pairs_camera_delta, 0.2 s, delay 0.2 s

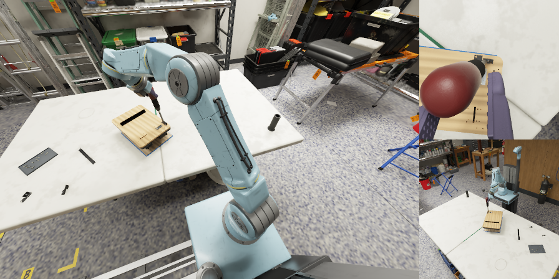R -256 -206 650, 26 23 94, 93 22 -31, 42. Base. Camera 674, 0 -62 -78

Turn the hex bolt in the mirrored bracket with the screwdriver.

position x=+1 y=-3 z=+0 rotation rx=+1.0 ry=-2.0 rz=+1.6
